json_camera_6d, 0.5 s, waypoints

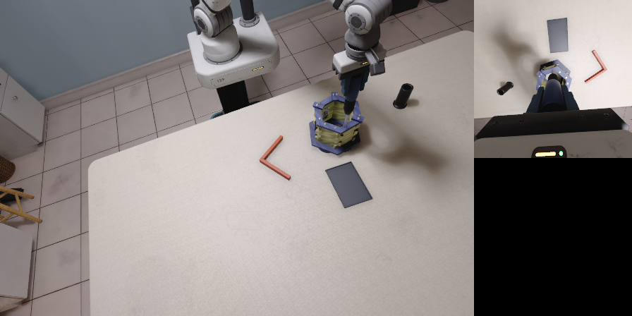R 313 -189 785, 20 50 84, -95 32 4, 34. Base. Camera 937, -17 -50 -85
{"arm": {"position": [0.313, -0.189, 0.785], "rotation": [0.250, 0.808, -0.534, -0.948, 0.317, 0.036], "gripper": 0.034}, "base": [0.000, 0.000, 0.000]}

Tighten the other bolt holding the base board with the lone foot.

{"arm": {"position": [0.292, -0.125, 0.766], "rotation": [0.328, 0.913, -0.244, -0.890, 0.385, 0.245], "gripper": 0.020}, "base": [0.000, 0.000, 0.000]}
